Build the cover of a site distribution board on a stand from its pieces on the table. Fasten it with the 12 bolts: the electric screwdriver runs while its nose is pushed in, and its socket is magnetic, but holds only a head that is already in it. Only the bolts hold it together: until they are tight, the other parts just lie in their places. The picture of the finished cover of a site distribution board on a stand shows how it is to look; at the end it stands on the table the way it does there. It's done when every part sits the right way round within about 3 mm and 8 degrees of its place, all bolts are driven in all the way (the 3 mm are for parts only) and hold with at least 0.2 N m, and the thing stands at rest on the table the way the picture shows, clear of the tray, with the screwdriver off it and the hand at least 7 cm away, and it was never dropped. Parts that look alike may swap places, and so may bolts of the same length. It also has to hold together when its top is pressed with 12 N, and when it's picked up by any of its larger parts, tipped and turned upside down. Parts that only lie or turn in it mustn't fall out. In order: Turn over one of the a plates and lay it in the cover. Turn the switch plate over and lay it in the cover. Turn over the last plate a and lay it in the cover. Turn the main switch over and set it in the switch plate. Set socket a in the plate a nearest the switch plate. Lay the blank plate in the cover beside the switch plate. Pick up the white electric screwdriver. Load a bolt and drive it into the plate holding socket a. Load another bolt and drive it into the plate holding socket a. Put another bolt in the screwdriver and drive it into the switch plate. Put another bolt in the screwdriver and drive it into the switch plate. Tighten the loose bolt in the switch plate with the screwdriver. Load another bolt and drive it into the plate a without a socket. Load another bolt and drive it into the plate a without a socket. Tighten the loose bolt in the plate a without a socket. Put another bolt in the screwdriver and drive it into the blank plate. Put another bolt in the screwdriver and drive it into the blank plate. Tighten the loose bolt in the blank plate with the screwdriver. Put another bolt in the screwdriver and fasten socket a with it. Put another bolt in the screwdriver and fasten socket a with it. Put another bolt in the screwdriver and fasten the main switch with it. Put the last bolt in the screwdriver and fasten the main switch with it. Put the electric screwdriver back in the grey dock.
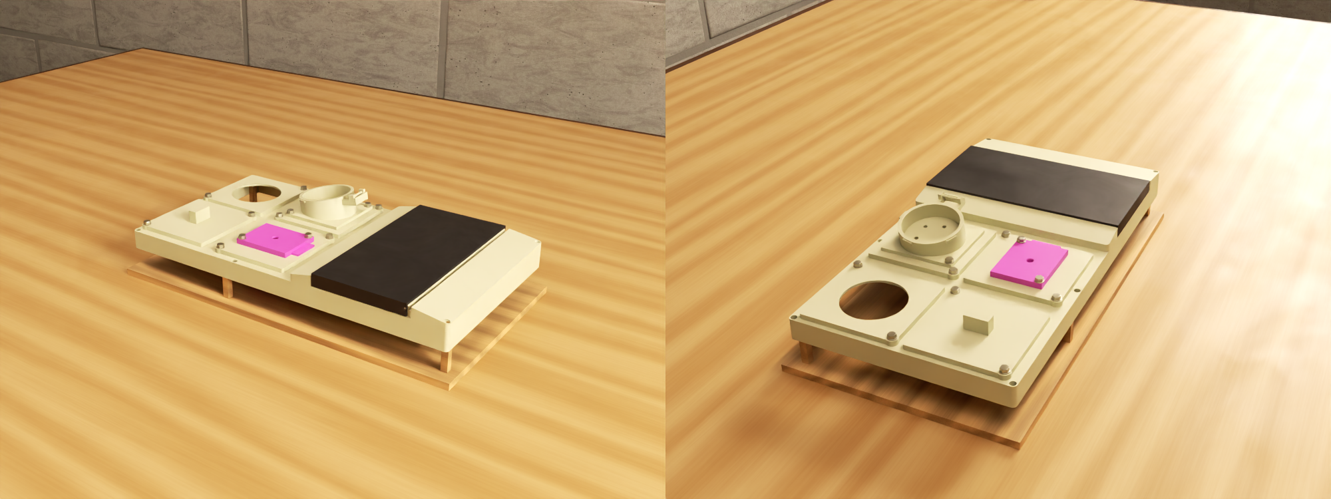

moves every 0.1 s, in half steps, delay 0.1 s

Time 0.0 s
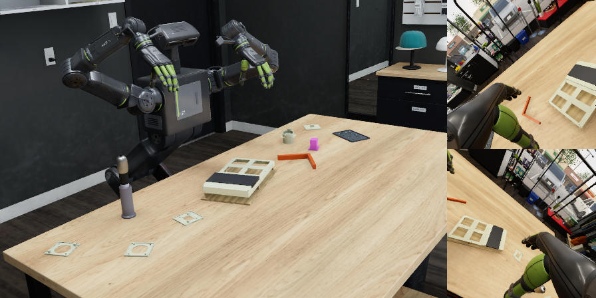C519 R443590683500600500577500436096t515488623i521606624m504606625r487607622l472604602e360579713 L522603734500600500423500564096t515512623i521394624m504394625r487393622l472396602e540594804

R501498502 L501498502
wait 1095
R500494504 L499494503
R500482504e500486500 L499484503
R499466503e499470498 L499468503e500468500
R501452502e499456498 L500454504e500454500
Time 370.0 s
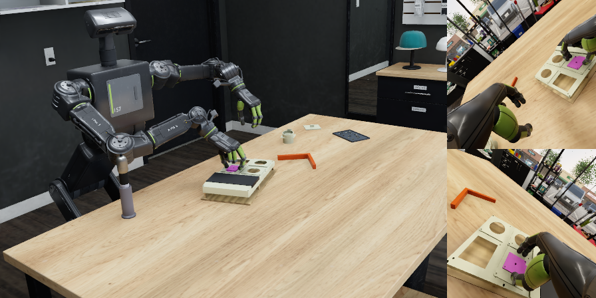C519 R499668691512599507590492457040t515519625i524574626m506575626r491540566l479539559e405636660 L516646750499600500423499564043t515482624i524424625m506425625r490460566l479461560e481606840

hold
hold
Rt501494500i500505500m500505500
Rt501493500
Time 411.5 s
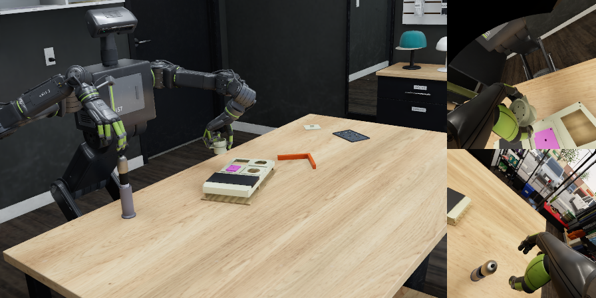C519 R410618618499600499576500435056t515511624i524582626m506582626r491540566l479539559e321600632 L488651697499600501596501472045t515485624i524424625m506426625r490459561l479460555e498606758

B508505501
Li499501500 B508505500
B508505500
B509506500
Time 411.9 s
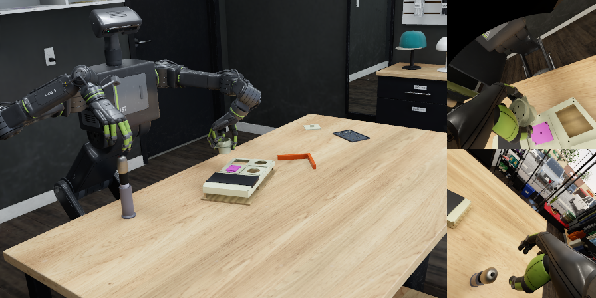C519 R413618617499600500577500436056t515511624i524582626m506582626r491540566l479539559e324600631 L492651697499600501596501472045t515485624i524424625m506426625r490459561l479460555e501606758

B509506501
B508505501
B508505501
B508505500
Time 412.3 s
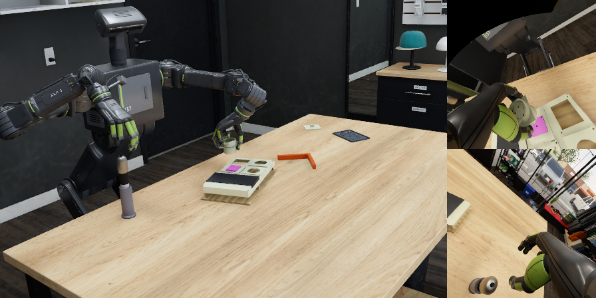C519 R419618617499600500577500436056t515511624i524582626m506582626r491540566l479539559e330600630 L497651696499600501596501472045t515485624i524424625m506426625r490459561l479460555e506606757

B507504500
B506504500
B505503500
B504503500
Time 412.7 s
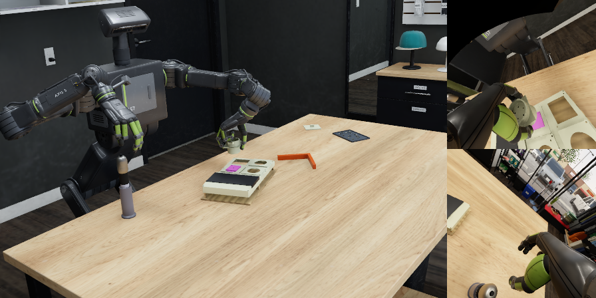C519 R422618616499600500577500436056t515511624i524582626m506582626r491540566l479539559e333600630 L500651696499600501596501472045t515485624i524424625m506426625r490459561l479460555e509606757

hold
B501501500
hold
hold
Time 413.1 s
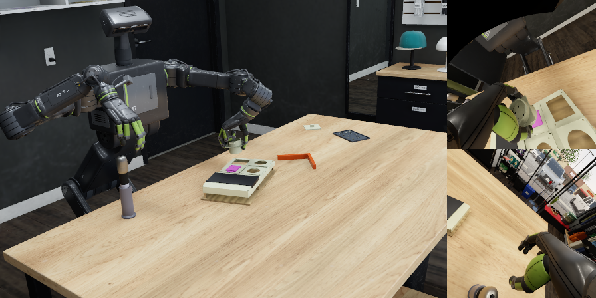C519 R423618617499600499577500436056t515511624i524582626m506582626r491540566l479539559e334600630 L501651696499600501596501472045t515485624i524424625m506426625r490459561l479460555e510606757

hold
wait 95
L500498504 B500500499
L501498506500498500500 B500500497
L502498508 B499501495
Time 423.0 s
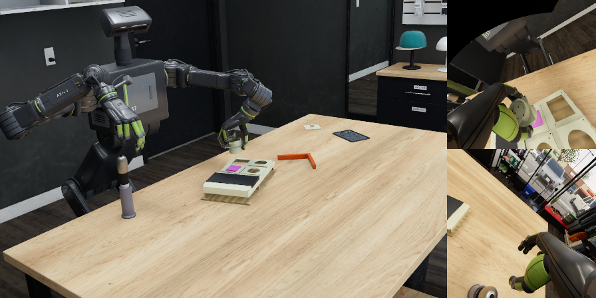C519 R422618616499600500577500436056t515511624i524582626m506582626r491540566l479539559e334600630 L501651696499600501596501472045t515485624i524424625m506426625r490459561l479460555e511606757

L504498510500498500500 B499501494
L506496513500496500500 B499501492
L507496515 B499501491
L508498516500496500500 B499502489
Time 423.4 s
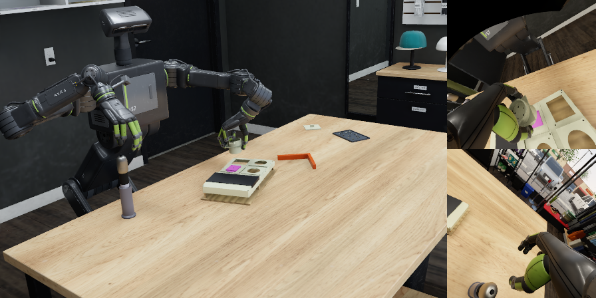C519 R420618616499600499575500434056t515511624i524582626m506582626r491540566l479539559e331600632 L501651696499600501596501473045t515485624i524424625m506426625r490459561l479460555e511606757

L510498517500494500500 B499502487
L512498519498494501500 B499502485
L511498521498494501500 B499502485
L511498521500494500500 B498503484
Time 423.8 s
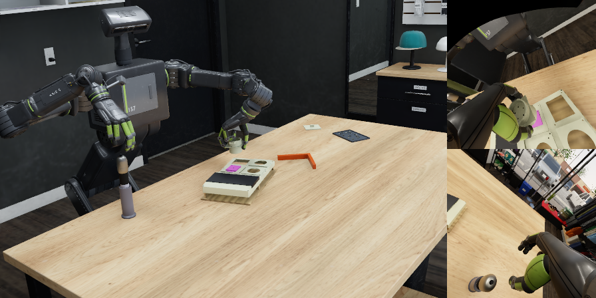C519 R414618616499600500572500431056t515511624i524582626m506582626r491540566l479539559e326600636 L501651696499600501596501472045t515485624i524424625m506426625r490459561l479460555e514607758

L512498523500492500500 B498503482
L513498525500492500500 B498503480
L516498526500492500500 B498503480
L516498526500492500500 B498503479
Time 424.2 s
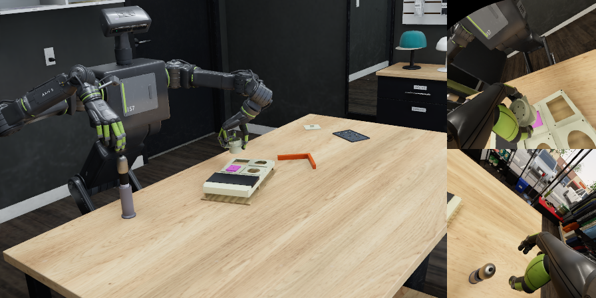C519 R407618617499600500568500427056t515511624i524582626m506582626r491540566l479539559e320600642 L501651696499600501596501472045t515485624i524424625m506426625r490459561l479460555e516607758

L515498528500492500500 B498503478
L516498530500490500500 B498503477
L516498530500490500500e512494535 B498503477
Re502500499 L516498530500490500500 B498503477
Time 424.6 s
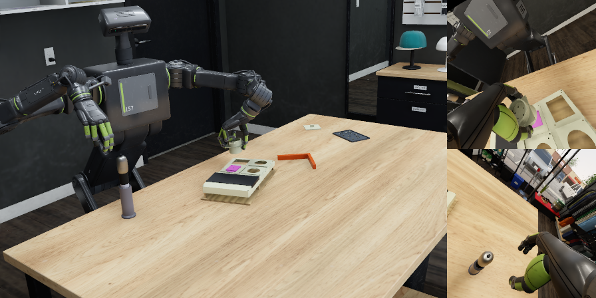C519 R398618618499600500563500423056t515511624i524582626m506582626r491540566l479539559e313601649 L501651696499600501596501473045t515485624i524424625m506426625r490459561l479460555e519607759

L518496529500490500500 B498504476
L518496529500490500500 B498504476
L517500532500490500500 B498504476
L517498532500490500500 B498503476
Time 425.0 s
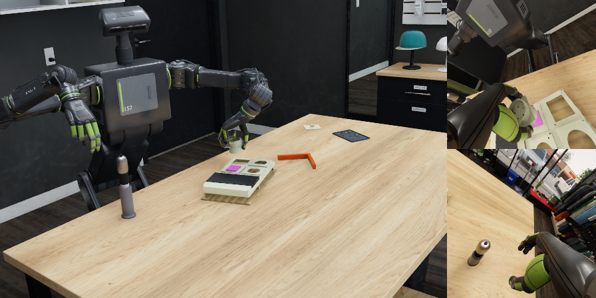C519 R389618620499600500558500418056t515511624i524582626m506582626r491540566l479539559e306600657 L501651696499600501596501473045t515485624i524424625m506426625r490459561l479460555e523606759

L516498530500492500500 B497503475
L518498529500492500500 B497503476
L516496530500490500500 B498504476
L516498530500490500500 B498504477
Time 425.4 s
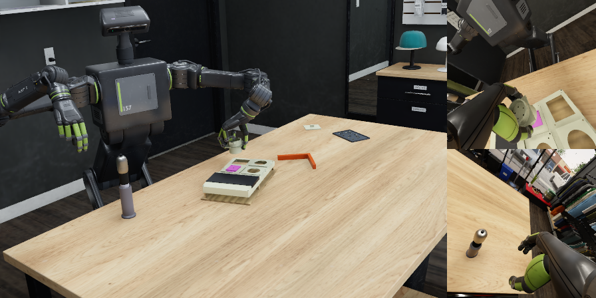C519 R380618622499600500552500415056t515511624i524582626m506582626r491540566l479539559e301600663 L501651696499600501596501472045t515485624i524424625m506426625r490459561l479460555e525607759

L517498527500492500500 B498503478
L516498526500492500500 B498503479
L513496525500492500500 B498503479
L513498525500492500500 B498503480
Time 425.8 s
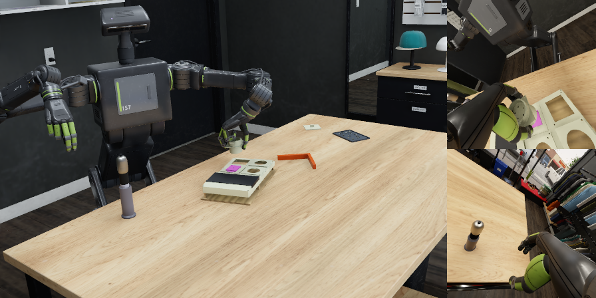C519 R371618625499600500546500411056t515511624i524582626m506582626r491540566l479539559e294600673 L501651696500600501596501472045t515485624i524424625m506426625r490459561l479460555e528606759

L512498523500492500500 B498503481
L513498520500492500500 B499503483
L513498520500494500500 B499502484
L512498519500494500500 B499502485
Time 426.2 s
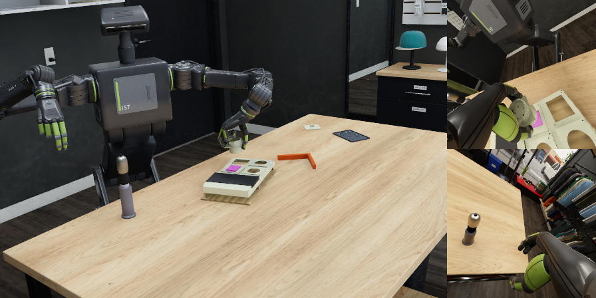C519 R364618629499600500540500409056t515511624i524582626m506582626r491540566l479539559e290600680 L501651696500600501596501473045t515485624i524424625m506426625r490459561l479460555e530606758

L508498516500494500500 B498502486
L508498516500496500500 B498502488
L507498515500496500500 B499501490
L507496512 B500501492
